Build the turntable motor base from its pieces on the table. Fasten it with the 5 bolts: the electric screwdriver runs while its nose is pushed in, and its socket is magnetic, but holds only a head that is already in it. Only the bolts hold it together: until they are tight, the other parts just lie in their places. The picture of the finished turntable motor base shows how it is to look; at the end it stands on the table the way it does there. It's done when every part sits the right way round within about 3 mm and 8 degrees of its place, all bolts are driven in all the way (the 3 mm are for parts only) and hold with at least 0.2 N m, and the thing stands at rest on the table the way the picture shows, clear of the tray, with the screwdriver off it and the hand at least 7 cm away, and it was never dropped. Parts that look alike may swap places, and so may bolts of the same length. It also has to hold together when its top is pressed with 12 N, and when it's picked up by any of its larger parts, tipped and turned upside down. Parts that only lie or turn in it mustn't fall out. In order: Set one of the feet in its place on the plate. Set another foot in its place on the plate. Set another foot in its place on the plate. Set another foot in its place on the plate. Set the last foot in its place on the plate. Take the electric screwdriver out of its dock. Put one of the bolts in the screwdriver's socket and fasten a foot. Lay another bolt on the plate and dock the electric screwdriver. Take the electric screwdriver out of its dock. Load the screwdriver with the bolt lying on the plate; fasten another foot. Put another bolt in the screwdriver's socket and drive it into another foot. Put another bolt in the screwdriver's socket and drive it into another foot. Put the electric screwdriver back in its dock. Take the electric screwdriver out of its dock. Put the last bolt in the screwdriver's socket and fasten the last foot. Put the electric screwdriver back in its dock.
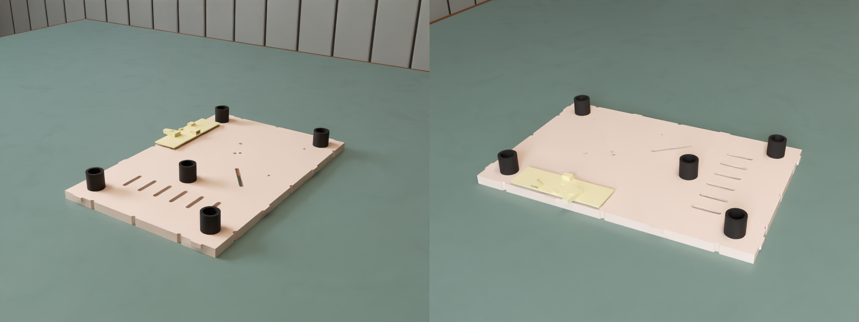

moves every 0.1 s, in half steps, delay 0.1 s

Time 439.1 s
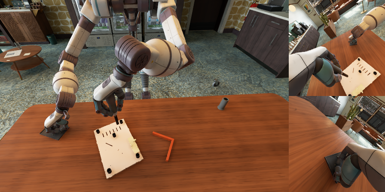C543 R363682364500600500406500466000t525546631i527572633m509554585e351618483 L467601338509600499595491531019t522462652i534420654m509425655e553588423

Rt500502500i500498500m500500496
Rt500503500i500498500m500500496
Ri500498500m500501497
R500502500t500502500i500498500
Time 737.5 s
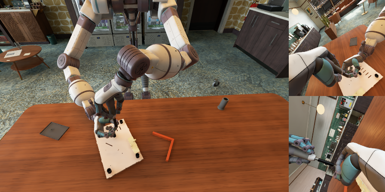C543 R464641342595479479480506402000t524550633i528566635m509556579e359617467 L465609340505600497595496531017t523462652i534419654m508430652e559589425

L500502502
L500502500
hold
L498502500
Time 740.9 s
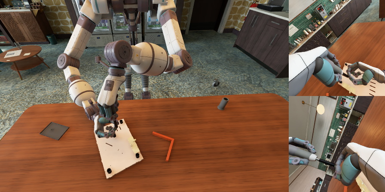C543 R464641342595479479480506402000t524550633i528566635m509556579e359617467 L465610342505600503525496597016t523462652i534420654m508430652e553599430

L500498500500498500500
hold
Lt504468487
L500498500
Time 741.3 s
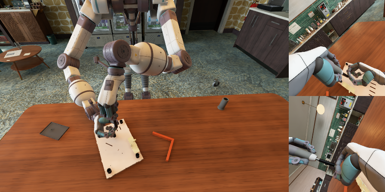C543 R464641342595479479480506402000t524550633i528566635m509556579e359617467 L465610342505600503522496597016t523462652i534420654m508430652e552599430

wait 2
L500498500
L500494500
hold
L500494500
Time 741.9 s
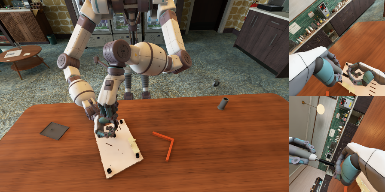C543 R464641342595479479480506402000t524550633i528566635m509556579e359617467 L465609342505600503522496597016t523462652i534420654m508430652e552599430

hold
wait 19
L502498502
L502500502
L502502502
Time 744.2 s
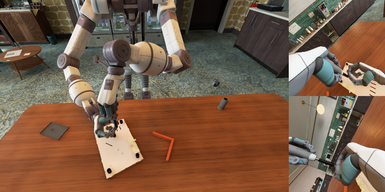C543 R464641342595479479480506402000t524550633i528566635m509556579e359617467 L465609342505600503522496597016t523462652i534420654m508430652e552599430

hold
L500502500
L498502500498504500500
L498502500498516500500
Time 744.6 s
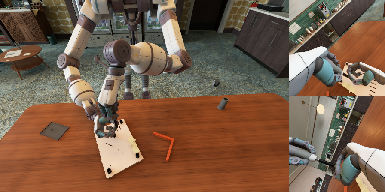C543 R464641342595479479480506402000t524550633i528566635m509556579e359617467 L465610342505600503523496597016t523462652i534420654m508430652e553599430

L500500500500528500500t505468487
L502500500500536500500
L502500500500540500500e528486498
L500500500500540500500t504468487
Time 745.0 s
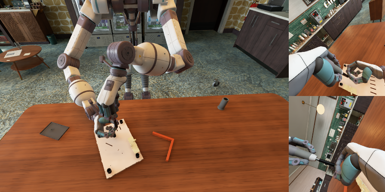C543 R464641342595479479480506402000t524550633i528566635m509556579e359617467 L465610342506600501545496589016t524462652i534419654m508430652e557598430

L500500498500540502500
L498500498500540502500
L502500498500540502500
L502500500500540500500
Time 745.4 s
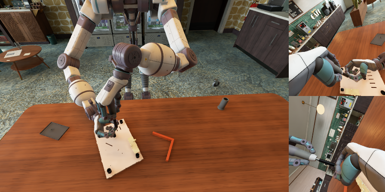C543 R464641342595479479480506402000t524550633i528566635m509556579e359617467 L465610341506600499565496576016t524462652i534419654m508430652e560596430

L502500498502538500500t503468487
L498500498502540500500
L498500498500540502500
L498502500500538502500
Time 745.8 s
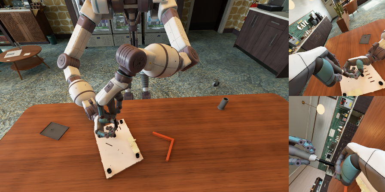C543 R464641342595479479480506402000t524550633i528566635m509556579e359617467 L465610341506600498584496555016t524462652i534419654m508430652e561593428

L500502500500532502500
L500500500500526500500
L500498500500520500500
L500498500500514500500
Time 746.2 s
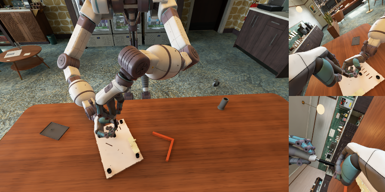C543 R464641342595479479480506402000t524550633i528566635m509556579e359617467 L465610341505600497594496534016t524462652i534419654m508430652e560590426

L500498500
L500498500
hold
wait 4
L500498500
